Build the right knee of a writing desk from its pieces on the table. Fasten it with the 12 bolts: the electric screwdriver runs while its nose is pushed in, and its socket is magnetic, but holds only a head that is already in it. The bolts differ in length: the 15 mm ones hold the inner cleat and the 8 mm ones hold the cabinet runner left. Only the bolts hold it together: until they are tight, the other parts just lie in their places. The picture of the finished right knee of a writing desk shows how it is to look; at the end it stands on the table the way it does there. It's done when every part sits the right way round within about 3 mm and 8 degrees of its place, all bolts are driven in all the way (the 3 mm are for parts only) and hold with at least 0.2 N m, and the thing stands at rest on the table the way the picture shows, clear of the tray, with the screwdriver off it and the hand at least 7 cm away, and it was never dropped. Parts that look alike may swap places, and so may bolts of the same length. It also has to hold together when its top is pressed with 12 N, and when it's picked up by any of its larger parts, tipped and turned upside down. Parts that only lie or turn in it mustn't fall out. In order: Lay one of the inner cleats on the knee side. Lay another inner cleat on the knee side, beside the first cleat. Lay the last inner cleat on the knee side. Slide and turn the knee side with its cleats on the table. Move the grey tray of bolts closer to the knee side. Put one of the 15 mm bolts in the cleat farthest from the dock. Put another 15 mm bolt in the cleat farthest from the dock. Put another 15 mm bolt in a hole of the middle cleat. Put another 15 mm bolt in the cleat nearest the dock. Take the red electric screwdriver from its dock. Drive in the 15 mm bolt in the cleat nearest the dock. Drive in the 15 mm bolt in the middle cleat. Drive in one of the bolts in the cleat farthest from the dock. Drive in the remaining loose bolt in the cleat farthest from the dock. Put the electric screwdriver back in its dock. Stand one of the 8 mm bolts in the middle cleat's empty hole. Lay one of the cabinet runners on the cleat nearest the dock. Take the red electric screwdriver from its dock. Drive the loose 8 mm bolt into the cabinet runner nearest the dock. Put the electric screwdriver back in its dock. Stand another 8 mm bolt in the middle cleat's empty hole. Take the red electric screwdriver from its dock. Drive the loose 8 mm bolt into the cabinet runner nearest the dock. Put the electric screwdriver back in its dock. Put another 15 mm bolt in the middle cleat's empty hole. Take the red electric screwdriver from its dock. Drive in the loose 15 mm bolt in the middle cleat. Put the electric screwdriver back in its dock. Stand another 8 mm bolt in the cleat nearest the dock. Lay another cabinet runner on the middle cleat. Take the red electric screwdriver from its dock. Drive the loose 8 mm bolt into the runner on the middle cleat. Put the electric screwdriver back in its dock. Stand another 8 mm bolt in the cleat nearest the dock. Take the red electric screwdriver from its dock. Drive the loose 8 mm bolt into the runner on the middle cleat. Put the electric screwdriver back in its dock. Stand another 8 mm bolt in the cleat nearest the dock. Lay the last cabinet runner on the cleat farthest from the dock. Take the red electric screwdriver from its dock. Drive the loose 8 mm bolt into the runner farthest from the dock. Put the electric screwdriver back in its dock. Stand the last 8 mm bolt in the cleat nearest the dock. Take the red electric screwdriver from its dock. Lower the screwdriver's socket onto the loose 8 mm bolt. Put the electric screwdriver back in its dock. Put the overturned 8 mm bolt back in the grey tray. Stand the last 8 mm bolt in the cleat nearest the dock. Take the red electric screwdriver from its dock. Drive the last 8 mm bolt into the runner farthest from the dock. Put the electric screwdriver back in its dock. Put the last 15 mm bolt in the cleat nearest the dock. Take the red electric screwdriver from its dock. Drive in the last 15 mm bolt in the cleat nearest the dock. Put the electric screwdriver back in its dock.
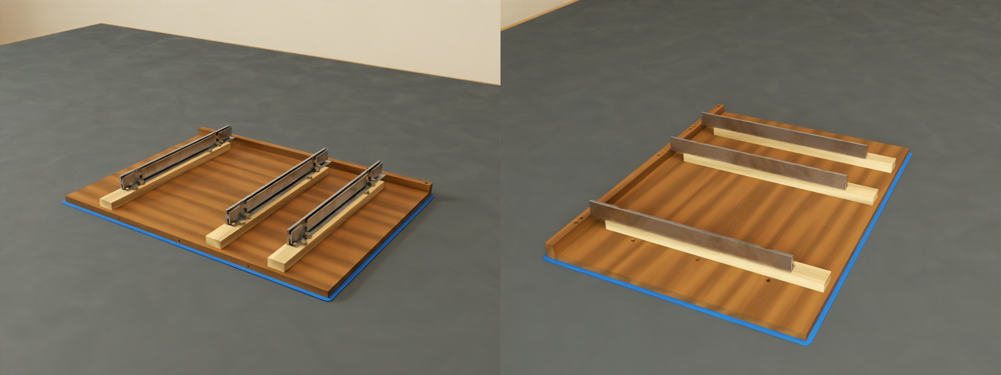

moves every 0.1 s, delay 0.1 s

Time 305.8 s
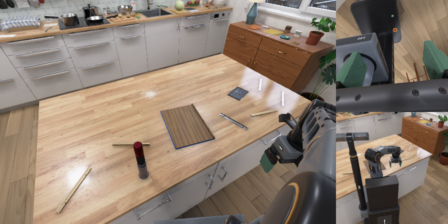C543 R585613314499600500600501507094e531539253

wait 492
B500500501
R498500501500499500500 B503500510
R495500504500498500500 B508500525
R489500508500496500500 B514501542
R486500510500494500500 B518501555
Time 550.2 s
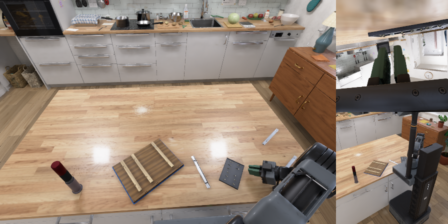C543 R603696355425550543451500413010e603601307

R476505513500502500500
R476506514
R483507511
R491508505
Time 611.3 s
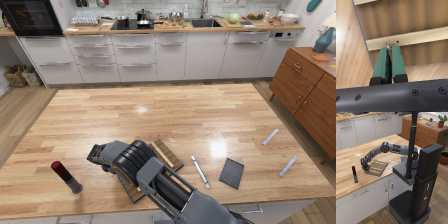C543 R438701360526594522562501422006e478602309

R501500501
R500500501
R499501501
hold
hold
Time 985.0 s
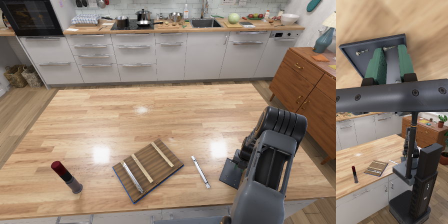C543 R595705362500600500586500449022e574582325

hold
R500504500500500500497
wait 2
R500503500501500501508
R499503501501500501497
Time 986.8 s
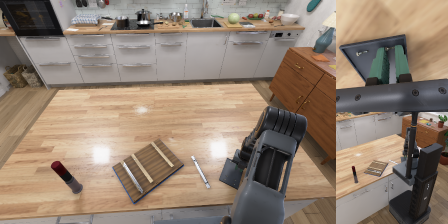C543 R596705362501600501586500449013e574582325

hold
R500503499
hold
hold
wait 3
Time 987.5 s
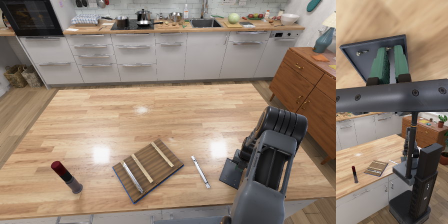C543 R595705362500600501586500449012e574582325

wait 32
R499503498
R498502496
R497502494
R497502494499500501497
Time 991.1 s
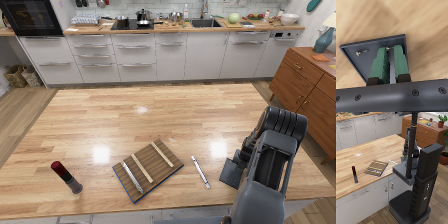C543 R595705361500600501586500449011e574582324

R498502496
hold
R499502498499500500500
hold
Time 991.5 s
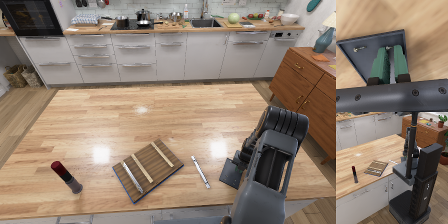C543 R595705360500600501586501449011e574581324

hold
hold
hold
R500502499499500501497
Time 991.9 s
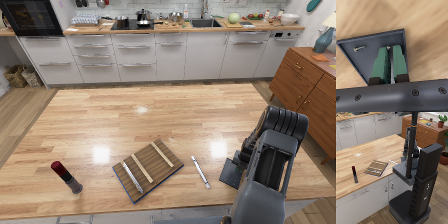C543 R595705360500600501586500449007e574581324

hold
R500503499
hold
hold
R499503499500500500506
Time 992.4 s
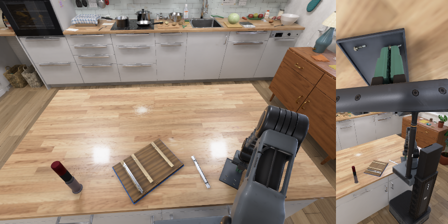C543 R595705360500600501586500449002e574581324

hold
hold
hold
hold
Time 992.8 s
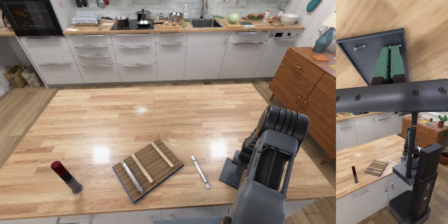C543 R594705360500600501586500449005e574581324

hold
hold
hold
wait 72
R500500500
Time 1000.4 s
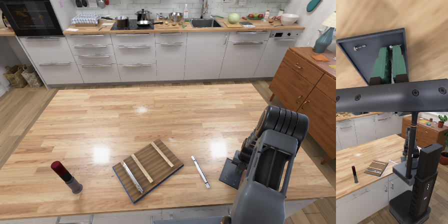C543 R594705360500600501586500449007e574581324

R500493500
R499487501498499500503
R495486503496495499500
R492490506492490498500
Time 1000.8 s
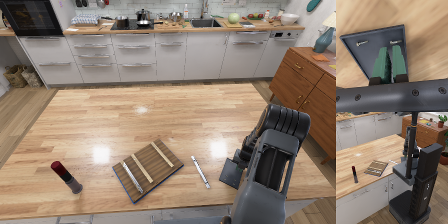C543 R594701360500600499587499451007e573579323

R492495505486482496500
R494498503482477495500
R496499502480475494500
R498499501480474494500
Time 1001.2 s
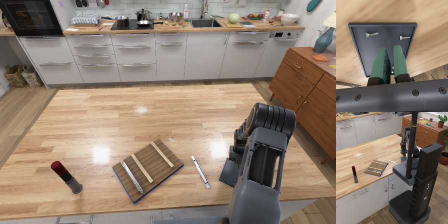C543 R591699362509597479597486479010e568581327

R498499501480474494500
R499499502480474494500
R499499503480474494500
R499499503480474494500
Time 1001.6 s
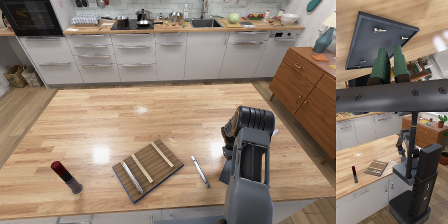C543 R590699363531586458595478524010e561588333

R499498503480474494500
R498497504480474494500
R498497505480474494500
R498498505481475494500
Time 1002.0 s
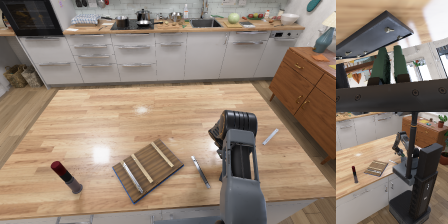C543 R590698364556568452575484564010e554596337

R497498506482476494500
R495498507484479495500
R493498508490487497500
R493499507496494499500
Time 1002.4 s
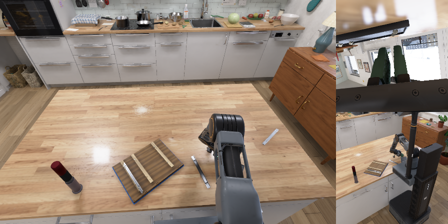C543 R588697367575551458549499587010e547601340

R496500504
hold
hold
hold
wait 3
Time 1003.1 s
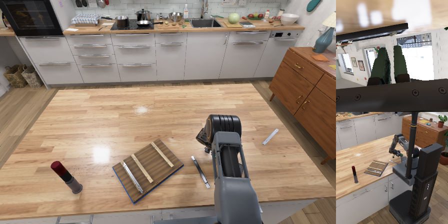C543 R587697368577550460546500589010e545602340

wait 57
R503501498
R510502494500501500500
R518504491500503500500
R523505489500504500500
R523506488
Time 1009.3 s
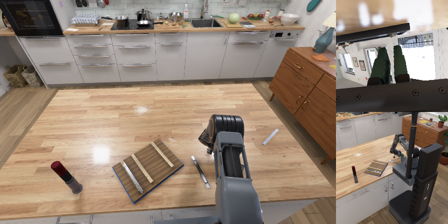C543 R591698366576550458548500588010e548602340

R517506491500501500500
R510506494
R505506497
R502505499
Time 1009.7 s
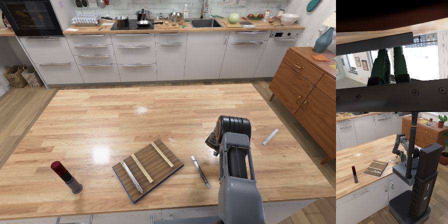C543 R598700362575550456551500586010e553604339

R500503500
hold
hold
hold
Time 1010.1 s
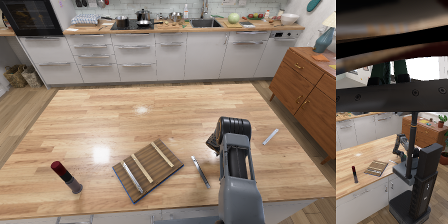C543 R599702362575550456551500586010e553605339

hold
hold
R501499500500500500490
hold
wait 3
